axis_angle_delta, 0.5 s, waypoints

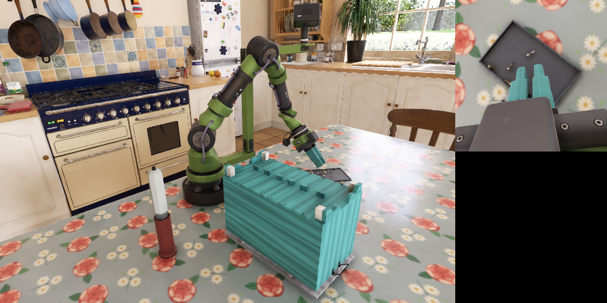R 172 393 53, 62 16 -77, 25 -97 0, 10. Camera 718 -415 500, -75 53 -39, 59 80 -5

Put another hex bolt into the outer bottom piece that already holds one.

position: -0.1 0.0 -3.1; rotation: 0.00 0.00 1.00 0.5
